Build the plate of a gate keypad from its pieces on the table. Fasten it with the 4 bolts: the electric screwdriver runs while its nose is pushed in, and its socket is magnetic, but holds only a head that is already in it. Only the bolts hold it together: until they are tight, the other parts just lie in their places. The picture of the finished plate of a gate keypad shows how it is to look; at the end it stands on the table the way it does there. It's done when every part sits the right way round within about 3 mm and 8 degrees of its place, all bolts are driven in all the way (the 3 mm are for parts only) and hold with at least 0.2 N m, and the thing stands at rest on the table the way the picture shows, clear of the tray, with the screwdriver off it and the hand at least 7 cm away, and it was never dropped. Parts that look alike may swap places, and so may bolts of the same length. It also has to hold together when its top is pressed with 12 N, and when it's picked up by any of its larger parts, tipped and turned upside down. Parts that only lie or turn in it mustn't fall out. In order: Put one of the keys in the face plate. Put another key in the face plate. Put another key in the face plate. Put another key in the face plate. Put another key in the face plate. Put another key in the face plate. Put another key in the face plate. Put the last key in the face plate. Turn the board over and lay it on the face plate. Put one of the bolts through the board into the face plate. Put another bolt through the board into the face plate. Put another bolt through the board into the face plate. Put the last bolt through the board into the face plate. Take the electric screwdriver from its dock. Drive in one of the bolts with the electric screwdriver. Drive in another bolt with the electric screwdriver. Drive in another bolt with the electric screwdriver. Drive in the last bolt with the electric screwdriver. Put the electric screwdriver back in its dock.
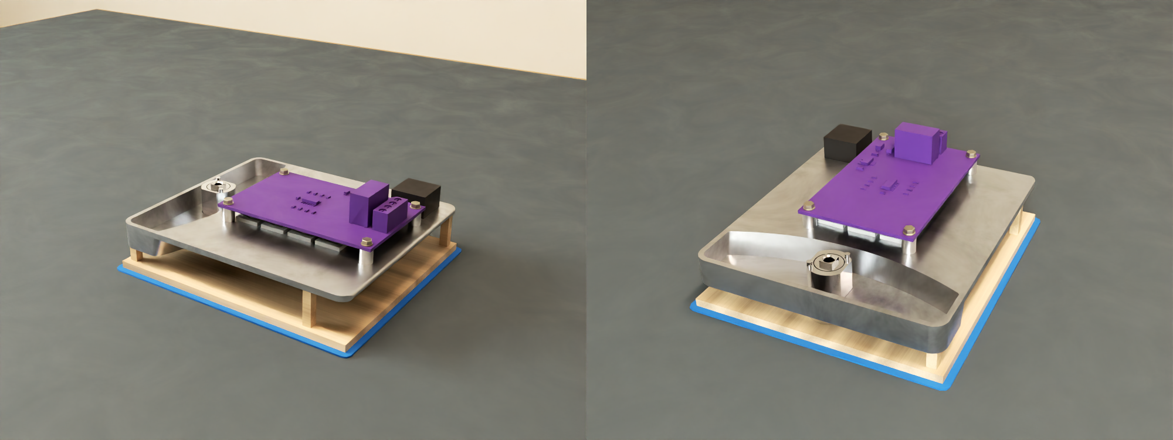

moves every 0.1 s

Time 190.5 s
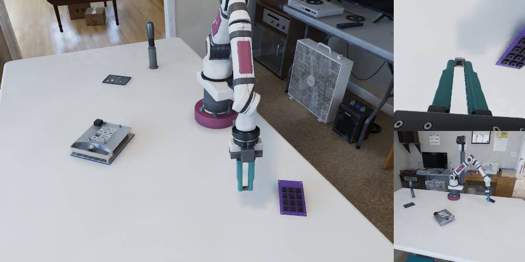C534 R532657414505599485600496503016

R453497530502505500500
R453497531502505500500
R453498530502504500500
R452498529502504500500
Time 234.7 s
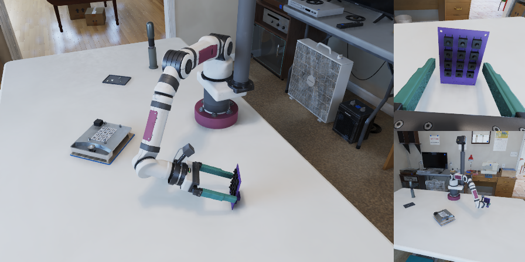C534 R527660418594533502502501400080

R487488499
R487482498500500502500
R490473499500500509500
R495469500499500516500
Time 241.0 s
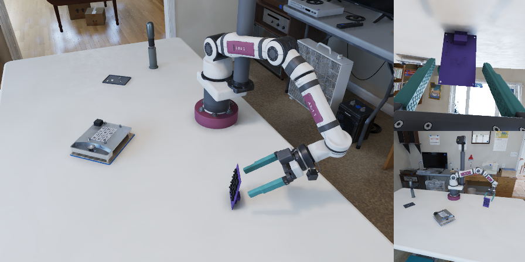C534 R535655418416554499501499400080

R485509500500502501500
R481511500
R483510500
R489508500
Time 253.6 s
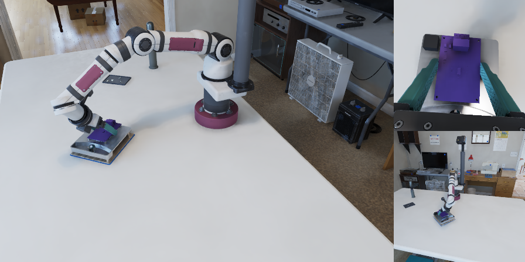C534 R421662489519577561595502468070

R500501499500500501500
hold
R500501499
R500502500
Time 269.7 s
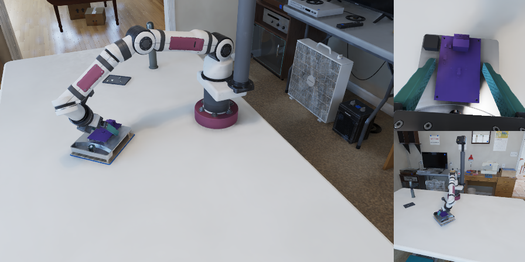C534 R421662489518576562595504468080

R500498500
R500491503
R499484508499502501500
R498478518497504502500
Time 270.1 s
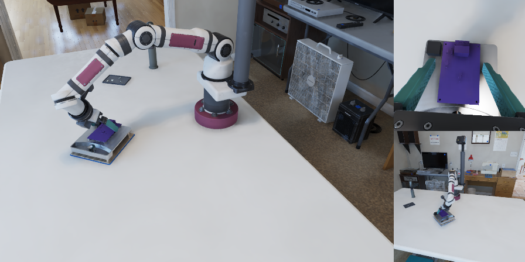C534 R420658491518577561594504467080

R497476529496505503490
R497478541496506504500
R497481550495508504500
R498483555494510504500
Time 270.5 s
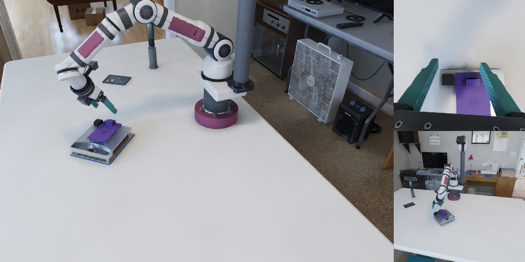C534 R419650508519583553590507458070

R497486557494510505500
R497490557494510506500
R496494557493511506500
R495496557493512506500
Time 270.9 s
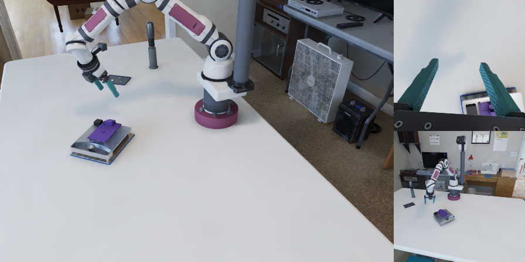C534 R417646531519589540582508444070

R494497556493512507500
R494498555493511507500
R495497553492511507500
R496498554492512507500
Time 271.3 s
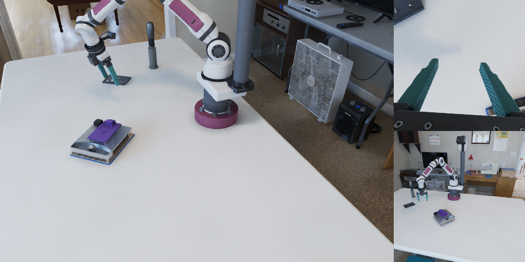C534 R415645553516595526571508430070

R496499555493512507500
R496500556493511506500
R496502557493510506500
R496505557494510506500
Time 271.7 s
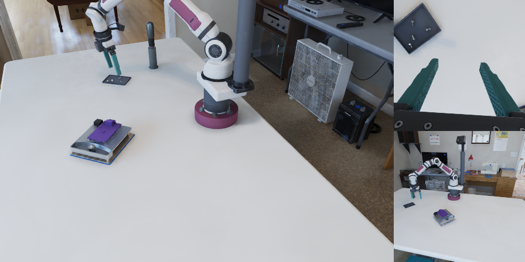C534 R414645576511599513558504419070

R496507557494510507500
R496507556495509506500
R496507552495508505500
R495509543497507504500
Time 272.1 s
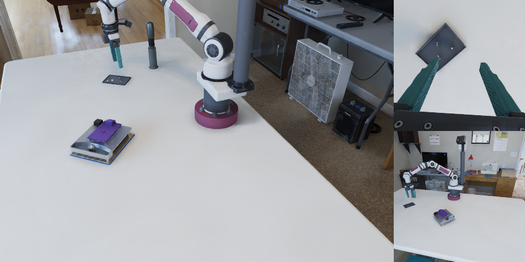C534 R412648597505600503548501412070

R495512535498505504500
R496514525499504503500
R497513517499502502500
R498508509
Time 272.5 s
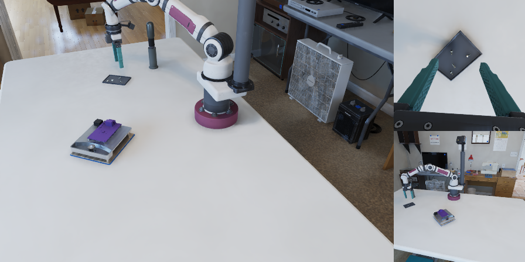C534 R411653606502600501543500410070

hold
hold
hold
R500501500
hold
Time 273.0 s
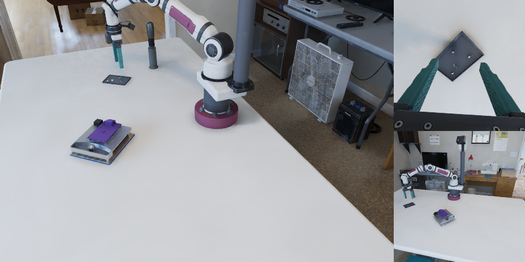C534 R411654607502600501543500410070

hold
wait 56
R499501499500503500500
R499504497500509500500
R499506496500516500500
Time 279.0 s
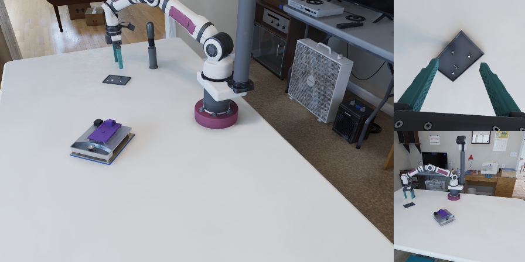C534 R410654606502600501539500408070

R499506496499523500500
R499504498499527500460
R500503498500529499460
R501502498500529499460
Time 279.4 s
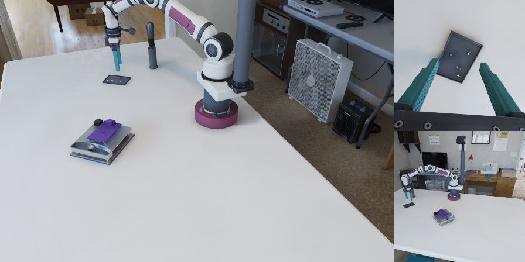C534 R410656605503600500503500400065

R500502498500529500460
R500502499500528500500
R500503499500528499500
R500503498500529499500
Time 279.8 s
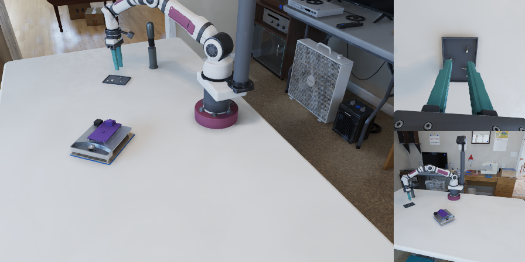C534 R410657605503600499464500407025

R500503498500529500500
R500502499500529500500
R500502499500529499500
R500502499500529499500
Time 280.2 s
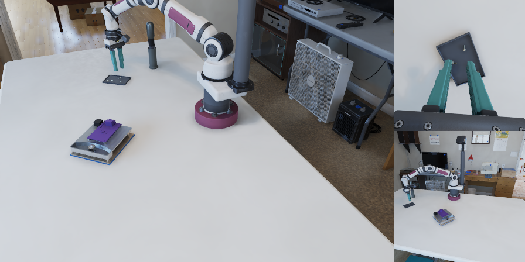C534 R410658604503600498429501430025

R499502499500529499500
R500502499500528500500
R500502499500528500500
R500502499500529499500
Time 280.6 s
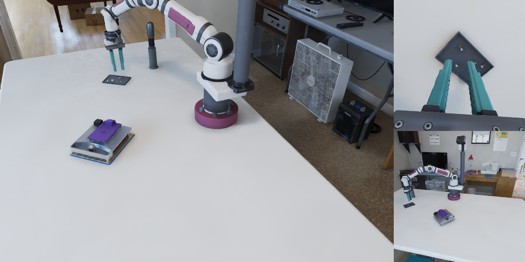C534 R410659604503600497407501463025

R500503499500529499500
R500503498500529499500
R500502499500529499500
R500502499501529499500
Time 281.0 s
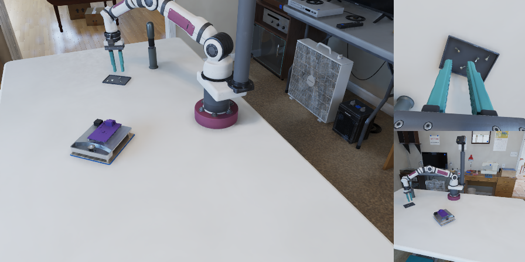C534 R410660603503600496400503504025

R500502499501529499500
R500502499501528499500
R500502499500528499500
R500502499500529499500
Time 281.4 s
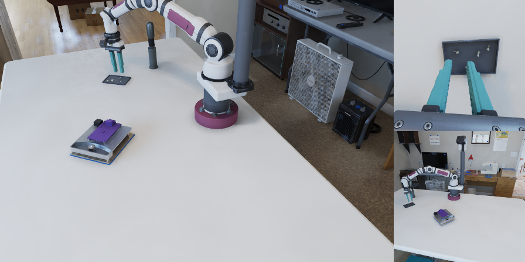C534 R410661603503600496410504543025

R500502499501529499500
R500502499501529499500
R500502499501529499500
R500502499501529499500
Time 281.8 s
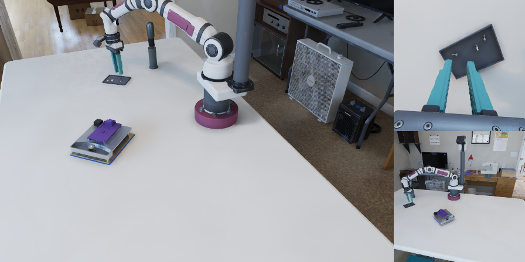C534 R411662602503600496436505576025

R500502499501529499500
R500503499501528499500
R500503499501528499500
R499502498501529499500
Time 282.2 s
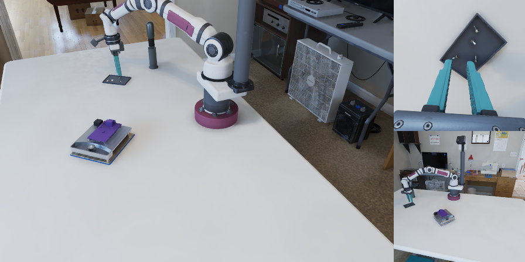C534 R411663602503600496471505596025

R499502498501529499500
R500502498501529499500
R500502499501528499500
R500502499501529498500
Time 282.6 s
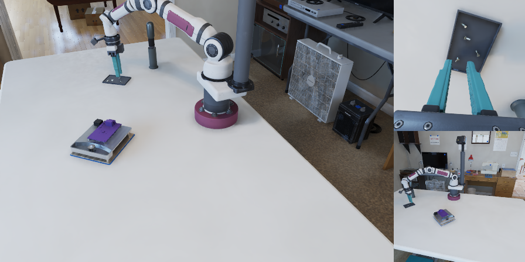C534 R410664601503600496512503599025

R500503500501529498500
R501504499501529499500
R500505500502528499500
R500504500501523499500
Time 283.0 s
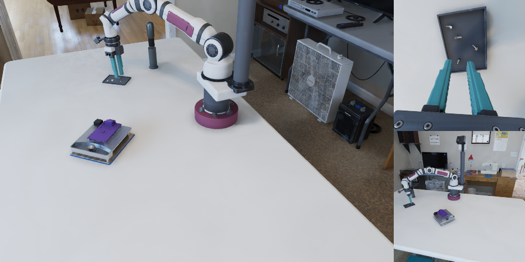C534 R410665601503600497551501586025

R500502499500513499500
hold
hold
hold
hold
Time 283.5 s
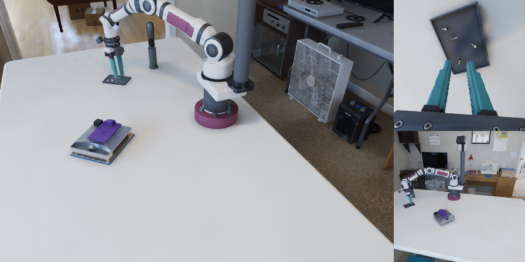C534 R410666600504600496561500580025

hold
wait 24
R500501501501500501486
R500506501502499502500
R500510501503499504500
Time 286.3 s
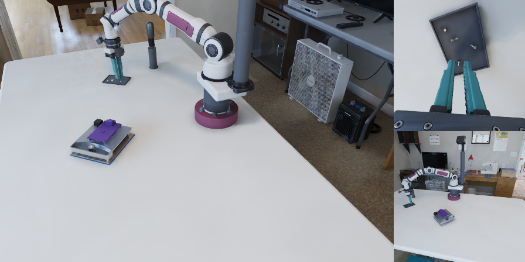C534 R410667601502600498560500580011

R500513500503500504500
R500512500502500503500
R500509500
R500506500
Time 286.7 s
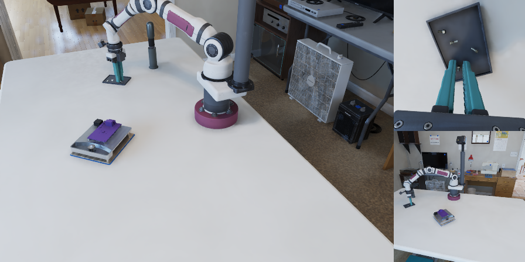C534 R410672601498600501560500580011

R500504500
R500503500
hold
R500501500501500500489
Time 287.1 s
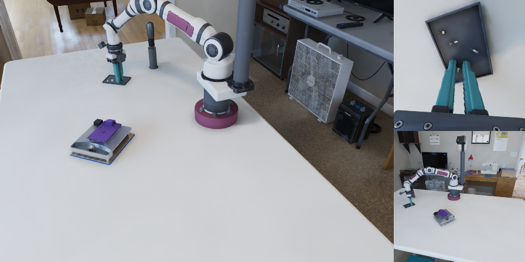C534 R410672601498600501560500580011

hold
R500501500500500500500
hold
hold
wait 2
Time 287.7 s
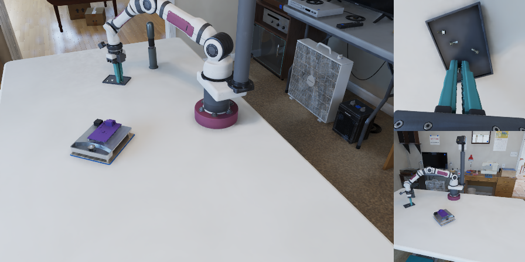C534 R410672601498600501560500580006

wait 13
R501495499
R501487498500499501500
R501477493499497504500
R502472486498494506500
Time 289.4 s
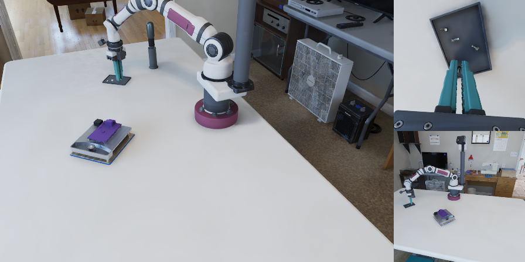C534 R411668599496600501558502581006

R503470474497490508500
R503472462496488511500
R503477453495486513500
R504482449495484514500
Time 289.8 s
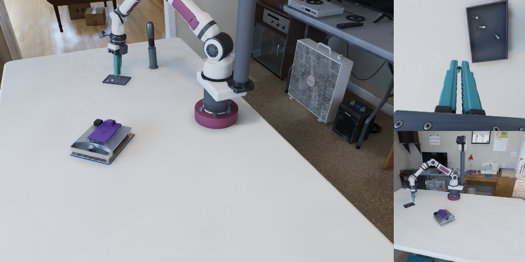C534 R412657586481598496544513589006

R504486451495484515500
R504488455495485514500
R503490460495486513500
R502491464496486512500
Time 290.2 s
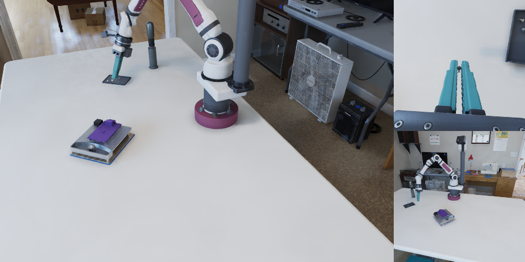C534 R413651567464592485521524595006

R502493466496487512500
R502495467496488511500
R503497468496488511500
R505497468496488511500
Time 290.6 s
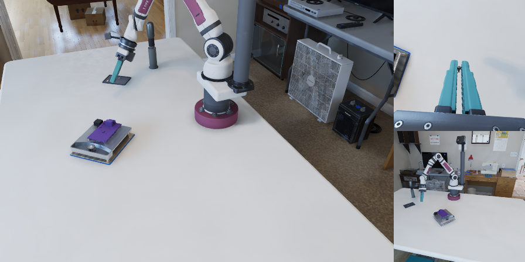C534 R414649554454585474500530596006

R505497467496488512500
R504497465496487512500
R503497462496486513500
R503497461495486514500
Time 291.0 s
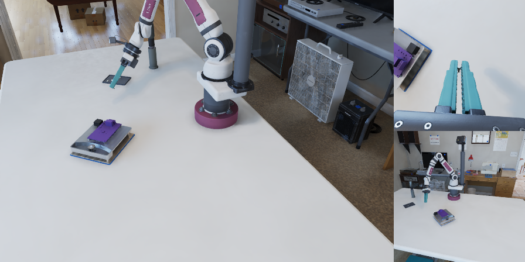C534 R416648540446575461478532592006

R503497457495484515500
R503497453495483516500
R503496450495482517500
R504495450494481518500
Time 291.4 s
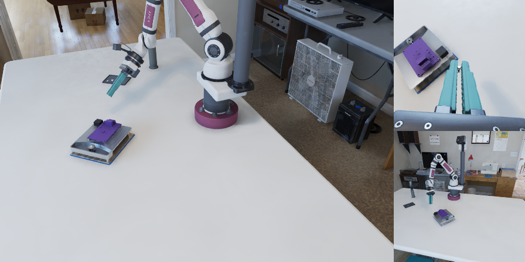C534 R418647521442560445452530583006

R504494449494481519500
R505496447494481519500
R505499446494482518500
R505503445494482517500
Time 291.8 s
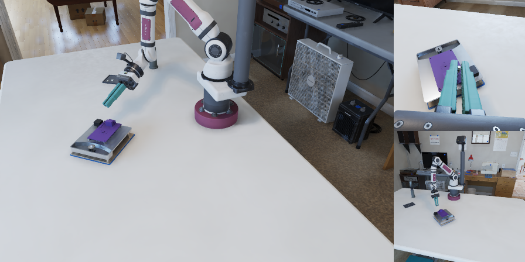C534 R420646500446541427427519565006

R504507446495483516500
R504509447495485515500
R504511455496488512500
R504513464497491510500
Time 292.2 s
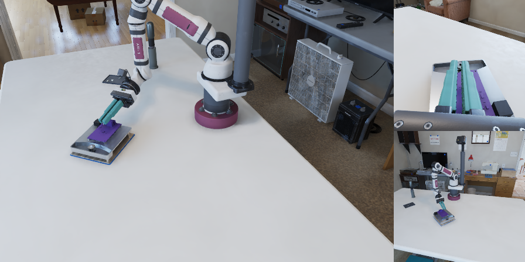C534 R422649479456527414412507547006

R504515475498493507500
R503517483499495505500
R502513491
R501506496500499501500
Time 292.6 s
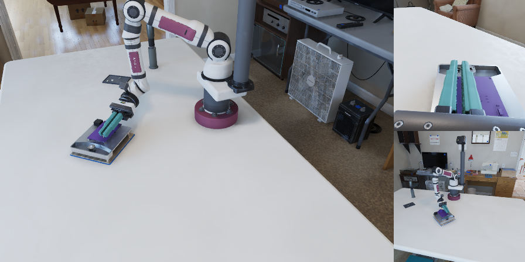C534 R423655471461522411408501540006

hold
hold
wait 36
R500502501
R501505502
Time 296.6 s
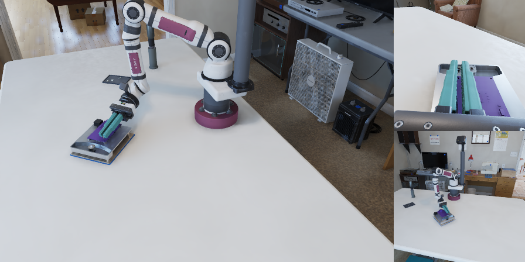C534 R423655471461522411408501540006

R501507502
R500506501
R500504500
R500502500
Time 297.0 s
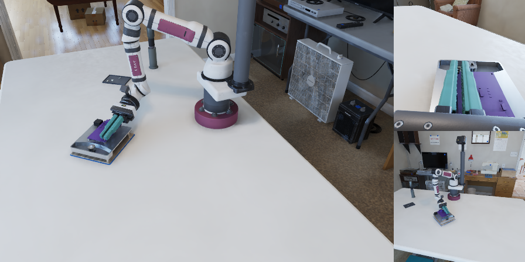C534 R423658472461522410408501540006

R500502500
hold
R500502501
hold
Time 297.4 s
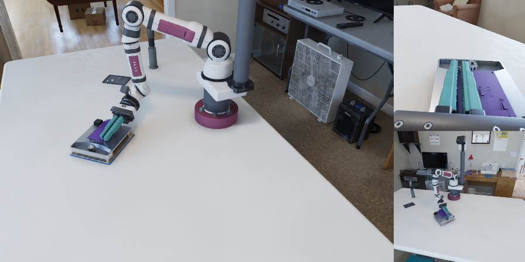C534 R423659472461522411408501540006

R500501501
R500501501
R500502501
hold
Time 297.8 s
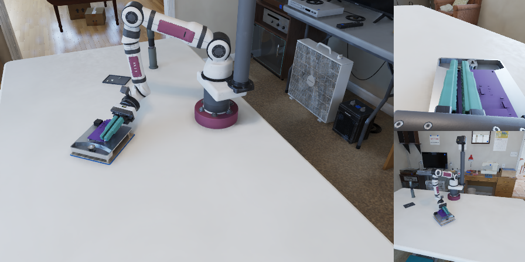C534 R423659472461521410408501540006

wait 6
R500501501
R499502501
hold
R500501501500500500514
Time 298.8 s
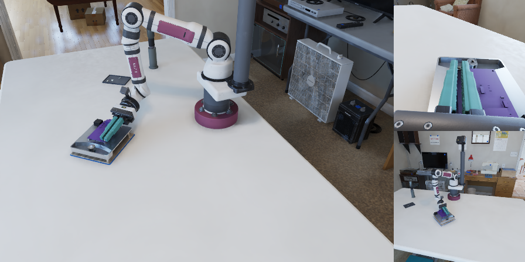C534 R423660472461521410408501540006

R500501501500500500504
hold
hold
hold
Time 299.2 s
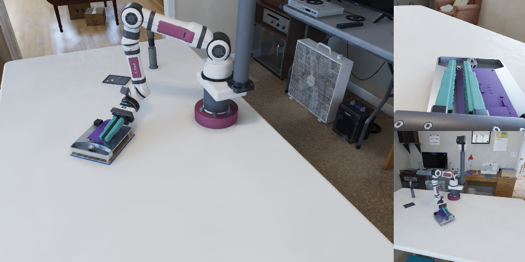C534 R423660472461521410408501540010

hold
hold
hold
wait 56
R500499500
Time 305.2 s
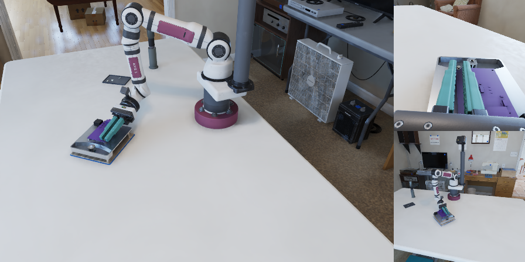C534 R423660472461521410408501540010

R501495502
R502490504
R500485509502500499500
R498483515503500499514
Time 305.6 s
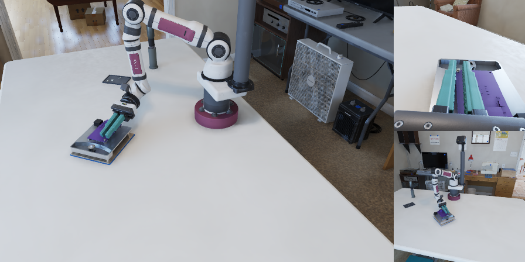C534 R423656474461522411408501540010

R496483526505500498500
R494485536507500497500
R492487546510499496500
R490489552512499495500
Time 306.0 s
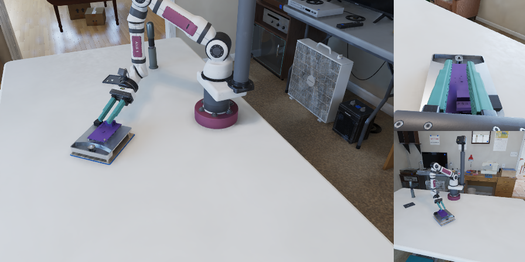C534 R421650488463532413408500540024

R490493555513499495500
R490497555514499495500
R492500555516499494500
R493501555517500493500
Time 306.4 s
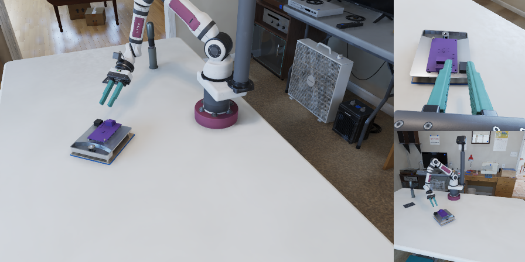C534 R418648510467551421408500538024

R492502555517500493500
R491504555517499493500
R490505554518499493500
R489506553518499493500
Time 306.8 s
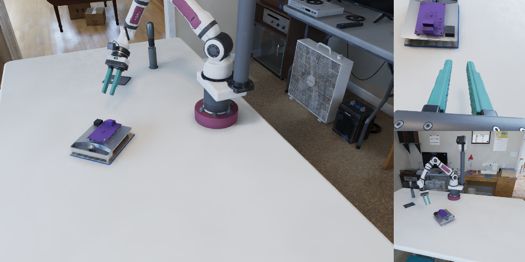C534 R414649533474571434407500537024

R488506554519499494500
R488505554519499494500
R490504556518500493500
R491503557518500493500
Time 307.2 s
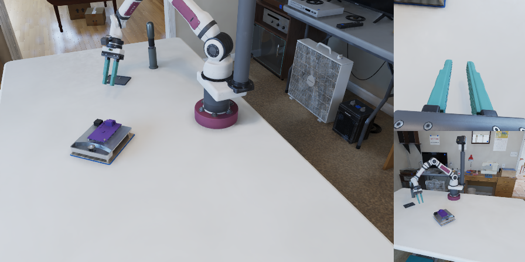C534 R410651555482587453407500536024

R492505556518499494500
R492508555517499494500
R491511555516500494500
R491513555516500494500
